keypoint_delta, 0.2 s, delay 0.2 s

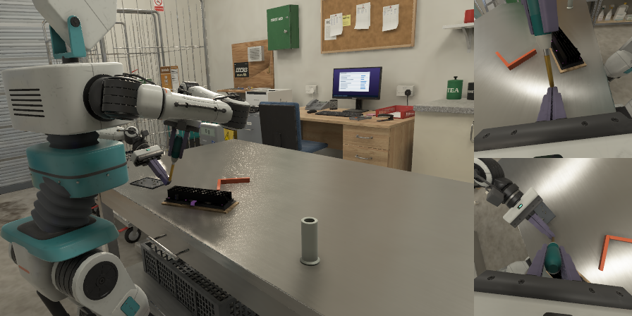R -253 312 1355, -32 91 25, 95 31 9, 30. L -308 434 1398, 59 68 -44, -60 0 -80, 1. Base. Camera 472, -1 25 97, 100 6 0

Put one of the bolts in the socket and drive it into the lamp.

R502498499529508504471490495 L500500500503499503497499496 B500500500
